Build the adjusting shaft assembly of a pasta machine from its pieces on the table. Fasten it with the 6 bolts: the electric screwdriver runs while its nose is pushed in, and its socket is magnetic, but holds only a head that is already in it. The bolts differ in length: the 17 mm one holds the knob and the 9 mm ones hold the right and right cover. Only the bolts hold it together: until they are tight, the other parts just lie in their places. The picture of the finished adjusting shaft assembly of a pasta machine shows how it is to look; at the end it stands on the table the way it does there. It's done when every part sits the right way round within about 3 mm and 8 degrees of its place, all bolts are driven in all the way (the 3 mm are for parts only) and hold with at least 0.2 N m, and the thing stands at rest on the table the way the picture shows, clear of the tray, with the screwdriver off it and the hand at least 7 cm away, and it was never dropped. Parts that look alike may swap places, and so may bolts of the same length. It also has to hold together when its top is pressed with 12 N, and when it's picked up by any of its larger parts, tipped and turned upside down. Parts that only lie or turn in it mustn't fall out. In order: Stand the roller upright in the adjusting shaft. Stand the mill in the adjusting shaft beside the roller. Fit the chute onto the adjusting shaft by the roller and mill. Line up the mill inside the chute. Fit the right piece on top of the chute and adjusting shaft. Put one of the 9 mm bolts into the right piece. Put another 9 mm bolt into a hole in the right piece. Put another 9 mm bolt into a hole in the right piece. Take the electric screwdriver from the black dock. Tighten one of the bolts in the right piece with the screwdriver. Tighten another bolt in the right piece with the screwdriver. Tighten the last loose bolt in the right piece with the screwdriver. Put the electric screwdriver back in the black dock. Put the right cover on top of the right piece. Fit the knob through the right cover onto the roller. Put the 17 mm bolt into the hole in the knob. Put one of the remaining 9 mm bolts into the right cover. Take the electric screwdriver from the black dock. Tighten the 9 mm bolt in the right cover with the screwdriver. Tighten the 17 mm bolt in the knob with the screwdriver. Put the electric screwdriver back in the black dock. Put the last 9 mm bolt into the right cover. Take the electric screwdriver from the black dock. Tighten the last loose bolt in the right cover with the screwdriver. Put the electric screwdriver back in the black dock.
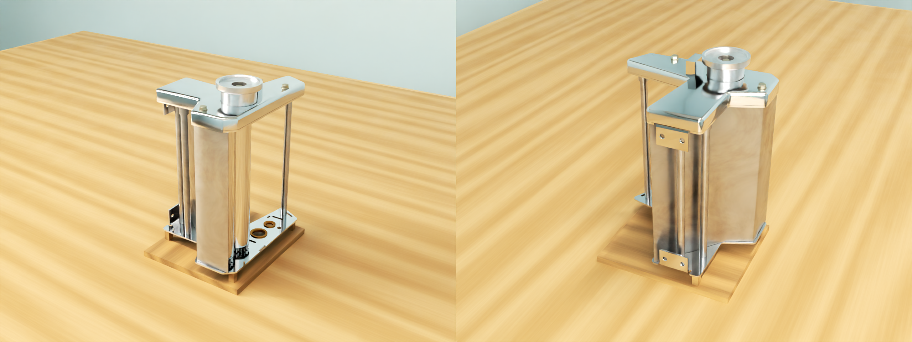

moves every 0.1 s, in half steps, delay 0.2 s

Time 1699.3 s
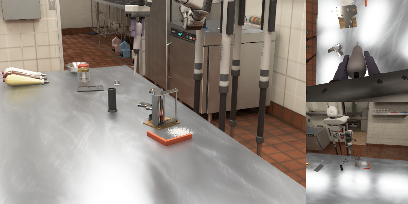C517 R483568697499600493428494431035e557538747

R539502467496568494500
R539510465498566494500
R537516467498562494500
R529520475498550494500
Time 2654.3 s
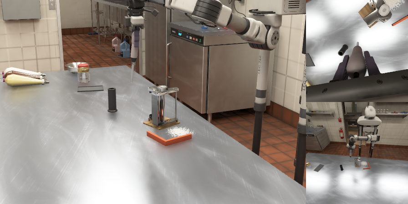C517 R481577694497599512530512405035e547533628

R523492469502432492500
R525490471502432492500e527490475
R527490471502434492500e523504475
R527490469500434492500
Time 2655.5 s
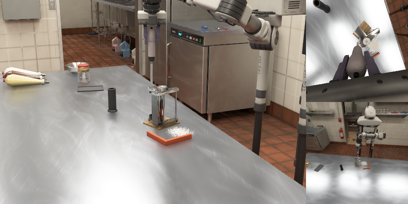C517 R498571675498600509599500514035e566530612

hold
hold
hold
hold
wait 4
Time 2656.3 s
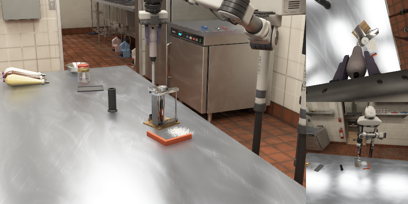C517 R499571674499600509598500519035e568529611

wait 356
R498500500498500498500
R492506502496500492500
R486512502494500488500
R484518503492500486500
R486518502494500488500
R490518502496500492500
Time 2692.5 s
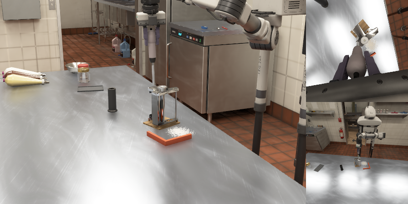C517 R497573674504600506598495519035e564529614

R496514500498500496500
hold
hold
hold
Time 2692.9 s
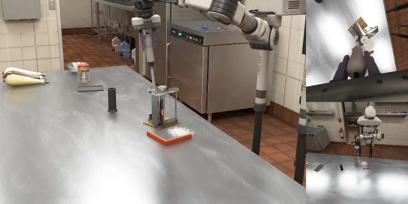C517 R495577674510599503598489519035e560530617

hold
hold
R500498500
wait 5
R500500500
R500502500
R500502500
R500498500
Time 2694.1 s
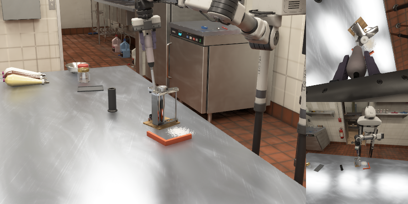C517 R495577674510599503598489519035e560530617

hold
hold
hold
hold
hold
hold
hold
hold
hold
hold
R500500500
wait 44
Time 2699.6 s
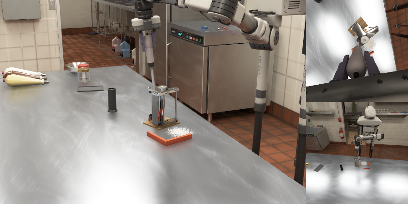C517 R495578674510599502598489519035e560530617

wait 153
R500500498
hold
hold
R498500498
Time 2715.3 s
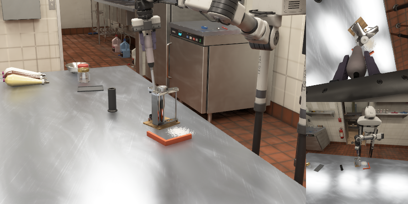C517 R495578674510599503598489519035e560530617

hold
hold
hold
hold
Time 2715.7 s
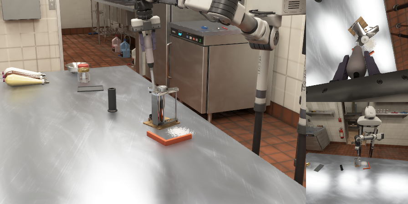C517 R495578674510599503598489519035e560530617

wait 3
Re512466512
hold
R502498500
hold
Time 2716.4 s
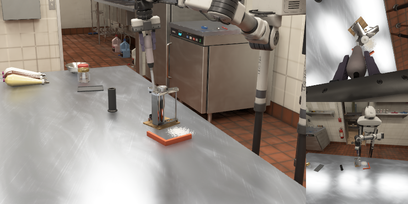C517 R495578674510599503598489519035e560527618

hold
hold
hold
hold
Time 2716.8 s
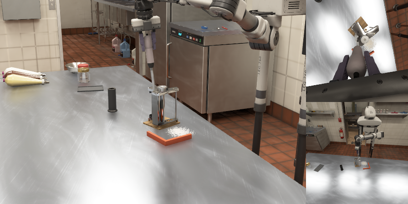C517 R495578674510599503598489519035e561526618

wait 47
R500500500
hold
R500502500
hold
hold
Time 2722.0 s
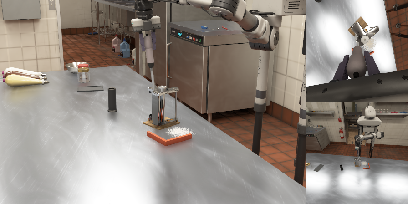C517 R495578674510599502598489519035e561526618

R500500500
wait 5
Re508476508
hold
hold
hold
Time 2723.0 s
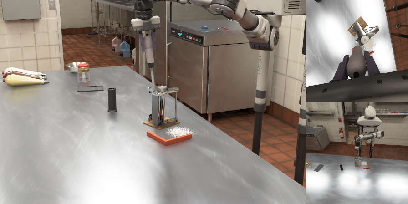C517 R495578674510599503597489519035e562524619

hold
hold
hold
hold
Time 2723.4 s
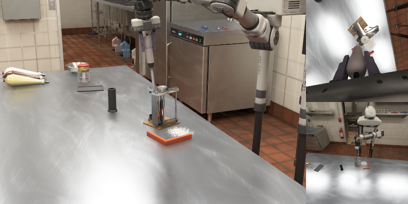C517 R495578674510599503597489519035e562523619

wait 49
R502500498
R510498494502500506500
R520498489506500514500
R524500485511500516500
R522500485510502514500
R514502488508514508500
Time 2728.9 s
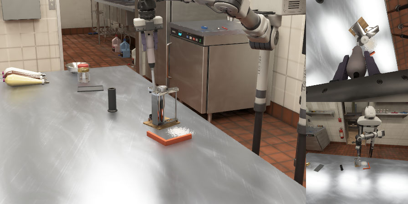C517 R497578673505600505598494519035e567523616

R506502492504526504500
R502502494504532502500
R502502494504534502500
R502500494502534502500
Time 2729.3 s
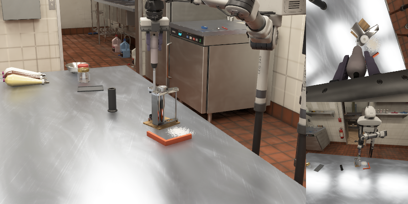C517 R500577670499599511600500509035e573525610

R502500496502532502500
R502500496500532502500
R502502498500534502500
R500500498500534502500
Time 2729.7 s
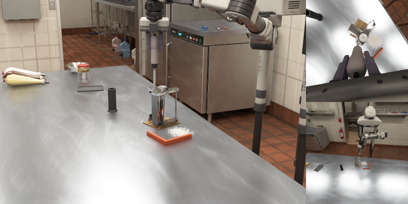C517 R501578669500599514599502485035e573529608

R500500498498532502500
R500500500498532500500
R500500500498532500500
R500500502496532500500
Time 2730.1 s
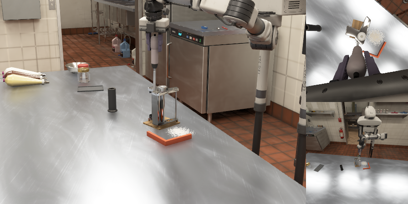C517 R501578669502599514592503461035e572532607

R500500504496532500500
R498500504496532500500
R498502504496532498500
R498502506494532498500
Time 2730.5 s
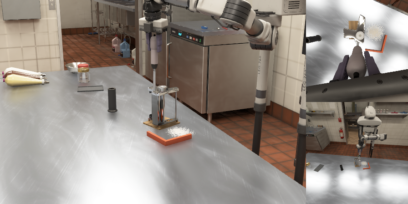C517 R501578669505599511580503440035e569534608

R498502506494528498500
R498502506494506498500
R498502506494482498500
R498502506494468498500
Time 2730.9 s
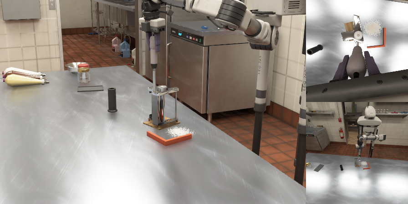C517 R500578670507599507564500423035e565535610

R498502504494466498500
R498502504494466498500
R498502504496468500500
R498500502496468500500
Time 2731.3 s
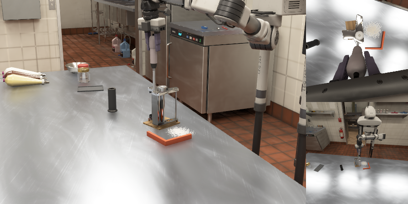C517 R500578672507600505577497436035e565532612

R498500502496468500500
R500500500496468500500
R500500500498468500500
R502500498498466500500
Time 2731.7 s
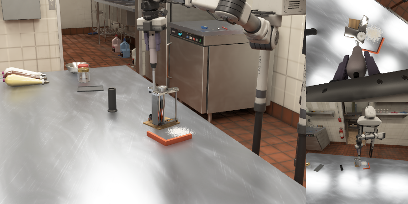C517 R499578673506600504590496457035e565528613

R502500496500466500500
R502500496500468502500
R502500496500468500500
R502502494500468500500
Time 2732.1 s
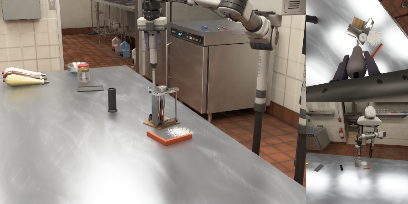C517 R499578673504600506598498480035e568526613

R502500494502468500500
R502500494502468502500
R502500494502470502500
R502500496502482500500
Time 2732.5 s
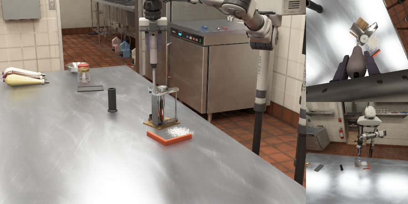C517 R500578672500600508600499505035e571523612

hold
hold
R500502500
hold
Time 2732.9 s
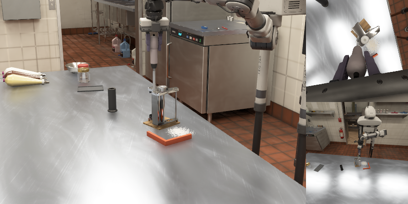C517 R500578671498599510598500519035e574522612

hold
hold
hold
Re517448525
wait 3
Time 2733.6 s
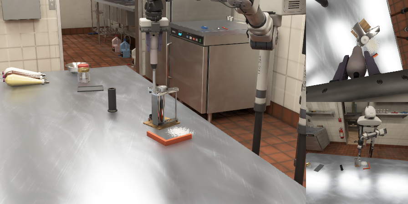C517 R500578671499599510598499518035e575518614

hold
hold
hold
hold
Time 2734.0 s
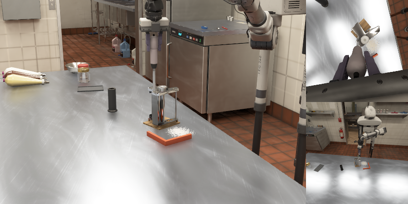C517 R500578671498599510598500518035e576515615

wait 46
R500504500
R500506500
R502506500
R502506498
R502506500
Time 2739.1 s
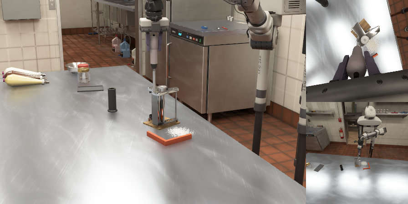C517 R500578671498599510598500518035e576515615

hold
R500506502
R500508502
hold
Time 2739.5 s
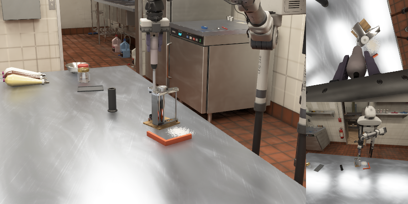C517 R500578671498599510598500519035e576515615

R498506500
R498506498
R500508498
hold
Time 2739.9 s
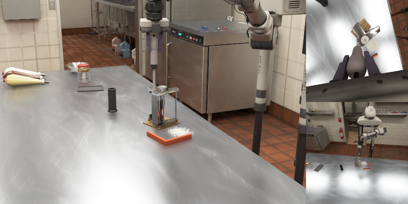C517 R500579671498600510598500518035e576515615

hold
R502508500
hold
hold
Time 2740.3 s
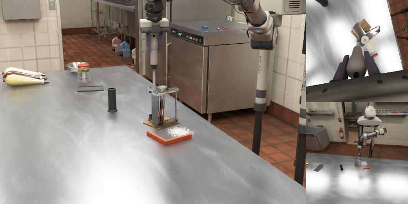C517 R500579671498599510598500518035e576516615

R500506502
hold
R498508500
hold
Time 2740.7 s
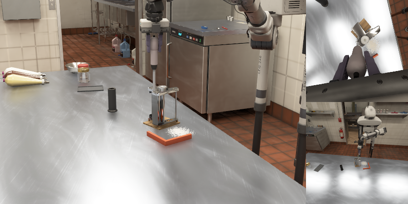C517 R500579671498599510598500519035e576516615

hold
R500508498
R502508498
hold
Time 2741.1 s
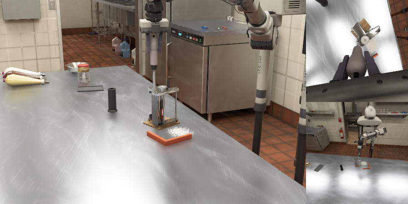C517 R500579671499600510598500518035e575516615

R500506500
hold
R500508500
hold
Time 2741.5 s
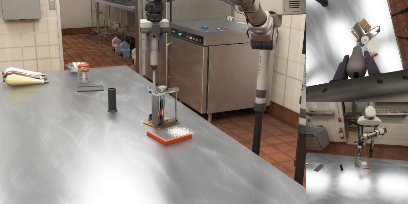C517 R500579671498599510598500519035e576516615

hold
hold
R500508500
hold
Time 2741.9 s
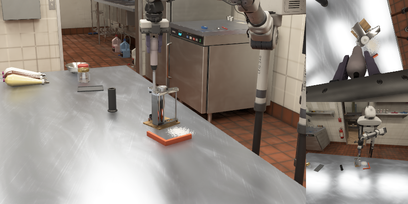C517 R500580671498599510598500519035e576516615

hold
hold
R502508500
hold
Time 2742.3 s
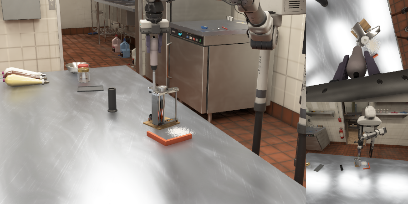C517 R500580671498599510598500519035e576516615

hold
hold
R500508500
hold
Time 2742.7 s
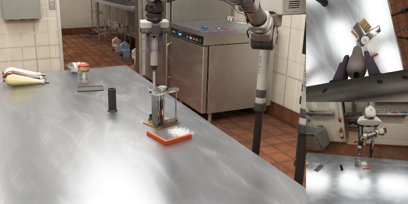C517 R500580671498599510598500519035e576516615

hold
hold
hold
hold
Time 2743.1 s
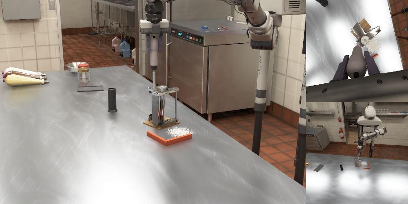C517 R500580671498599510598500519035e576516615

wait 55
R500496502
R498478504e494514494
R483476523e466534497
R460480547e432548512
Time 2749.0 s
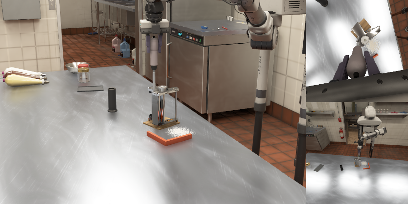C517 R500579671498600510598500519035e576516615

R440496566e409560527
R432508574e401564539
R432514576
R435514578
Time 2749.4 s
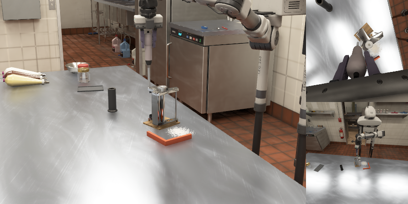C517 R492576679499600510598499518035e563525617

R437514578
R435514578e438520576
R432514574
R432514574
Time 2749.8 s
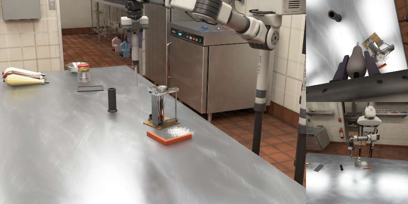C517 R478580696500600510598499518035e546531631

R432510576
R434510576
R436512572
R438510564
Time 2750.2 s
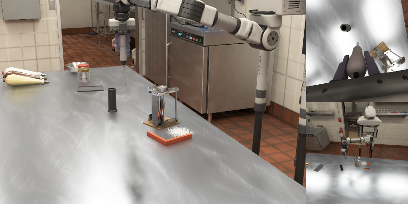C517 R463583712500600510598498518035e534536651

R452508550
R467504535
R483502519
hold
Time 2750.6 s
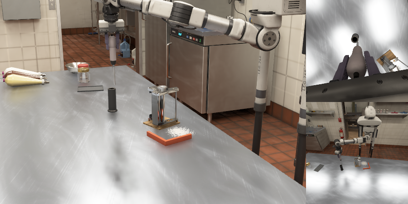C517 R451586726500600510598498518035e527541673

hold
hold
R500496500
hold
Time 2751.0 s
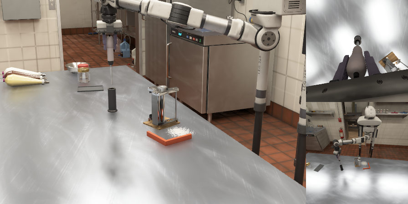C517 R449587728499600510598499519035e527542677

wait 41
R500502500
R500516500
R500532500
R500548500
